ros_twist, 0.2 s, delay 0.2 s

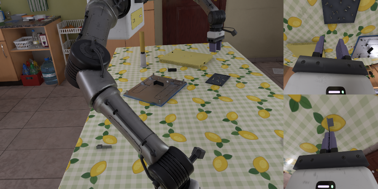R 365 -688 42, 12 33 -94, 94 -33 1, 1. L 472 241 167, 4 -3 -100, -58 -81 0, 36. Base. Camera 389 -1094 571, -24 85 -47, 97 24 -6

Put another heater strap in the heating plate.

right_twist: {linear: {x: 0.029, y: 0.181, z: 0.044}, angular: {x: 0.17, y: -0.26, z: 0.76}}
right_gripper: {position: 0.000}
left_twist: {linear: {x: -0.069, y: -0.205, z: 0.027}, angular: {x: -0.24, y: -0.27, z: 0.30}}
left_gripper: {position: 0.020}
cmd_vel: {linear: {x: 0.000, y: 0.000}, angular: {z: 0.00}}
